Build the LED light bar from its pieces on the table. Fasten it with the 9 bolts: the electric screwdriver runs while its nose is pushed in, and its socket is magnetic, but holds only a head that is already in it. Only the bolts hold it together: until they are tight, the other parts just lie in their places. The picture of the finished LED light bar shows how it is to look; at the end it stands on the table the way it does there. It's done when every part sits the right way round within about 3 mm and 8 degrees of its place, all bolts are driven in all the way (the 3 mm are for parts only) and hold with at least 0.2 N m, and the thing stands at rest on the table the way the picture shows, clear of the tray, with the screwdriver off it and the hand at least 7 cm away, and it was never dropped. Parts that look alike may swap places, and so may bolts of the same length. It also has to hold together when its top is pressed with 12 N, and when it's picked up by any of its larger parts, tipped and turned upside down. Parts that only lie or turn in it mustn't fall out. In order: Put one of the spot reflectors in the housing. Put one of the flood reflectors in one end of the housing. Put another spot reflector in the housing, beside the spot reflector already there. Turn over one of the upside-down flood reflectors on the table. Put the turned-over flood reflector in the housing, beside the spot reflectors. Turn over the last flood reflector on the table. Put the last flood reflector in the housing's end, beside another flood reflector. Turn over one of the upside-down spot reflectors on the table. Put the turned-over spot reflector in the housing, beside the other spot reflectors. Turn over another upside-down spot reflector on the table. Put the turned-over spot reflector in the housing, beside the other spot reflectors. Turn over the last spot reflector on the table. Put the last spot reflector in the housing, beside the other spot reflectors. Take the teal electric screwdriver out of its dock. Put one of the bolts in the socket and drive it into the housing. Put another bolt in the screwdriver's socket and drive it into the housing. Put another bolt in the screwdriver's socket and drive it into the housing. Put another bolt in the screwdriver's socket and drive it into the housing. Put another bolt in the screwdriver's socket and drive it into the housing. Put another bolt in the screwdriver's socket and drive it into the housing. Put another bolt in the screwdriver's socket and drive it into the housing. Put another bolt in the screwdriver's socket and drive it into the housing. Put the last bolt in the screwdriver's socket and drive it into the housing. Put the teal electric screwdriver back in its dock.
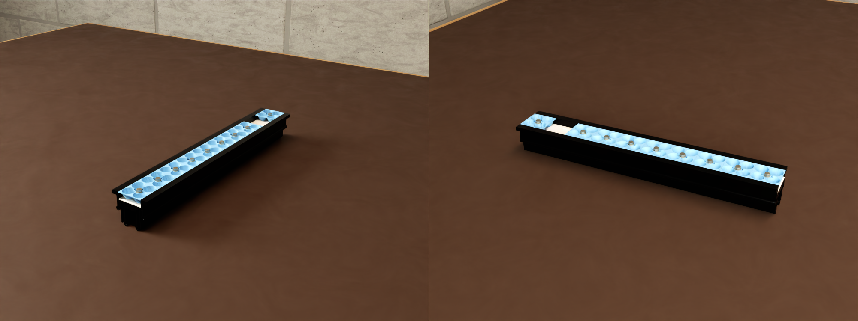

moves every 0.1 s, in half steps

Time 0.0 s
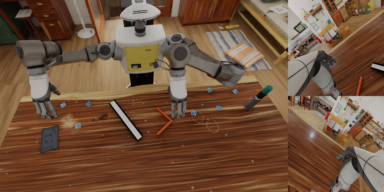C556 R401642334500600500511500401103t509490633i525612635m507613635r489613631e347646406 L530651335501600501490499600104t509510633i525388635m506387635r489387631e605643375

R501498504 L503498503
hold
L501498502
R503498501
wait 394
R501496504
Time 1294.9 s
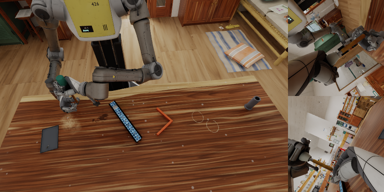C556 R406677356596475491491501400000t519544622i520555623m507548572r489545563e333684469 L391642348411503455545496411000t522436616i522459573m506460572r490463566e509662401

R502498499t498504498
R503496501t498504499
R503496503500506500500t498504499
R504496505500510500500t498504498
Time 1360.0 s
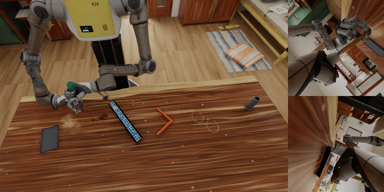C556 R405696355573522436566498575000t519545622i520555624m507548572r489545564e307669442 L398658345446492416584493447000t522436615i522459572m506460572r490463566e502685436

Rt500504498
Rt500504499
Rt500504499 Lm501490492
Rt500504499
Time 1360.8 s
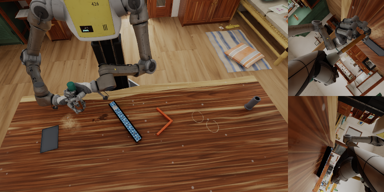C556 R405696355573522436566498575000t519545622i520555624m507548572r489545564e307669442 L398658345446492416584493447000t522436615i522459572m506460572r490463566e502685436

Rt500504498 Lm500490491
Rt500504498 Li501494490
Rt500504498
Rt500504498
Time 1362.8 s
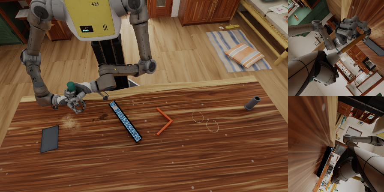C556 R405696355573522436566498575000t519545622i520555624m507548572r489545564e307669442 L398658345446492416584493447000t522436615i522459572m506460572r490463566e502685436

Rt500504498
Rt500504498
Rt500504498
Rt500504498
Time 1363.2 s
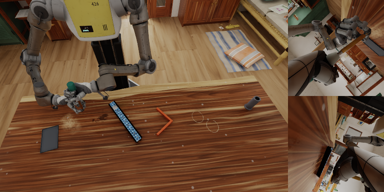C556 R405696355573522436566498575000t519545622i520555624m507548572r489545564e307669442 L398658345446492416584493447000t522436615i522459572m506460572r490463566e502685436

R501494504t500504498 Lr499493493
R501490504t500504499
R501490504t500504499
R503492503t500504498
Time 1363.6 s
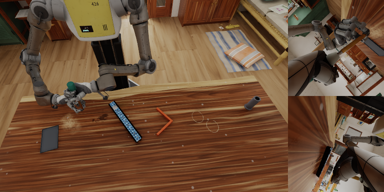C556 R405695355573522436566498575000t519545623i520555624m507548572r489545564e307669442 L398658345446492416584493447000t522436615i522459572m506460572r490463566e502685435

R503494503t500504498
Rt500504498
R503496501500498500500t500504498
R503496501500496500500t500504498
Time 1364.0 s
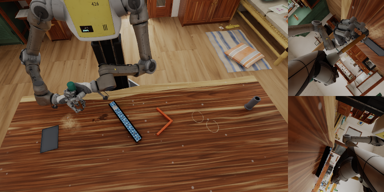C556 R405694355574522436566498575000t519545622i520555624m507548572r489545564e307669442 L398658345446492416584493447000t522436615i522459572m506460572r490463566e502685435

R503496501t500504498
R503496503t500504499 Lm501490491
R504496505500504500500t500504499
R504496505500510500500t500504498
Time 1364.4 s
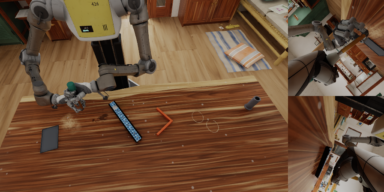C556 R405694355574522437565498576000t519544623i520555623m507548572r489545564e307669441 L398658345446492416584493447000t522436615i522459572m506460572r490463566e502685435

Rt500504498
R501494504t500504498 Lm500490492
R500496500498498501500i501496498
R500496500498496501500
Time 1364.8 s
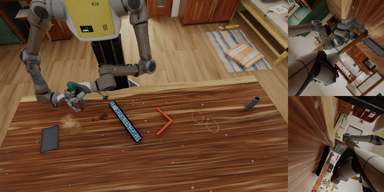C556 R405693355572522434568498574000t519544622i520555624m507548572r489545564e307669443 L398658345446492416584493447000t522436615i522459572m506460572r490463566e502685435

R501498502500496500500 L501498502500500500500
hold
R503504501
R502510499 Lm499490492
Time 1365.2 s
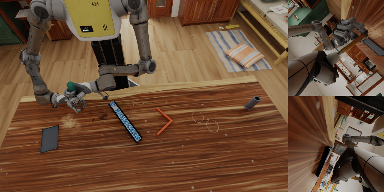C556 R405694355573522436566498575000t519544622i520555624m507548572r489545564e307669442 L398658345446492416584493447000t522436615i522459572m506460572r490463566e502685435

R500516500
R500516500
hold
R501502502
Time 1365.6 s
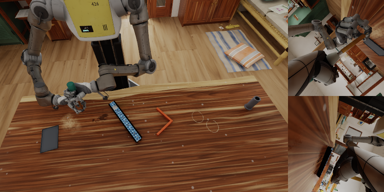C556 R405697355573522436566498575000t519544622i520554623m507548572r489545564e308670442 L398658345446492416584493447000t522436615i522459572m506460572r490463566e502685435

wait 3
Lm500490492
hold
hold
Lr500492494
hold
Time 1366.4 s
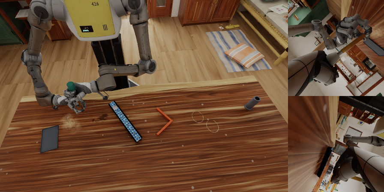C556 R405697355573522436566498575000t519544622i520554623m507548572r489545564e308670442 L398658345446492416584493447000t522436615i522459572m506460572r490463566e502685435

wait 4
Li501494490
Lm501490491
hold
hold
hold
Lr499493493
Lm500490492
hold
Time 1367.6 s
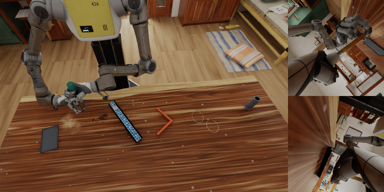C556 R405697355573522436566498575000t519544622i520554623m507548572r489545564e308670442 L398658345446492416584493447000t522436615i522459572m506460572r490463566e502685435

Lm499490492
hold
hold
hold
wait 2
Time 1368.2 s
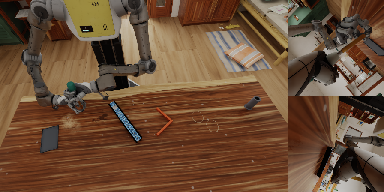C556 R405697355573522436566498575000t519544622i520554623m507548572r489545564e308670442 L398658345446492416584493447000t522436615i522459572m506460572r490463566e502685435

Li500494490
hold
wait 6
Lr499492494
Lm500490492
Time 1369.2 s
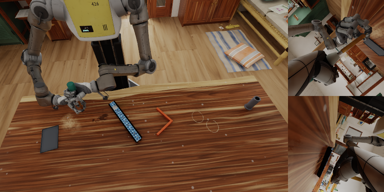C556 R405697355573522436566498575000t519544622i520554623m507548572r489545564e308670442 L398658345446492416584493447000t522436615i522459572m506460572r490463566e502685435

hold
hold
hold
hold
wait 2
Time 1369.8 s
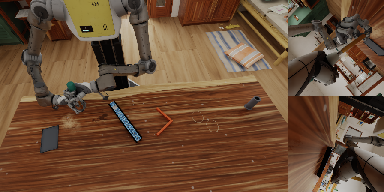C556 R405697355573522436566498575000t519544622i520554623m507548572r489545564e308670442 L398658345446492416584493447000t522436615i522459572m506460572r490463566e502685435

hold
hold
hold
hold
Lr499493493
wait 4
Lm501490491
hold
hold
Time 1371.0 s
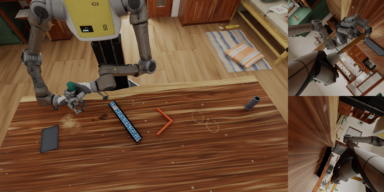C556 R405697355573522436566498575000t519544622i520554623m507548572r489545564e308670442 L398658345446492416584493447000t522436615i522459572m506460572r489463566e502685435

hold
L506494500506500498500m500490492
L510492497510500497500e508492485
L522490497513500496500r500492493e526486481
L539490502515500495500
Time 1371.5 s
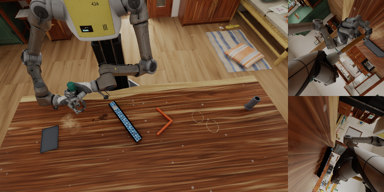C556 R405697355573522436566498575000t519544622i520554623m507548572r489545564e308670442 L400657344446497416584495446000t522436615i522459572m506460572r490463566e505683434

R499500504t500503499i500498499m500500501r500500501 L560496517511500496500
R496502508501500502500t500502500i499500500m499500502r500499504 L575506533508500498500
R490502509504504505500t500497500i499505501m499499508r500499506 L586512540m499490492
R489500506509508510500t500499500i500502501r500499506 L589514541
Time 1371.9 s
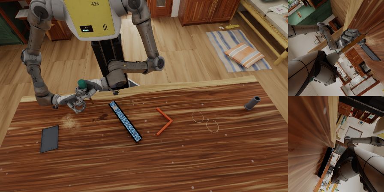C556 R404698355573523436566498575000t519545622i520555624m507548573r489544566e307669443 L413658349446503416584496446000t522436615i522459572m506460572r490463566e519681439

R489496499516512516500t499496500i499505500r500499504 L586514540e594474550
R491490492519516521500t500499500i500501500 L584514539
R494484487524518524500t499496500i499504500 L576518535
R494482487526520523500t500499500i500501500 L564522530
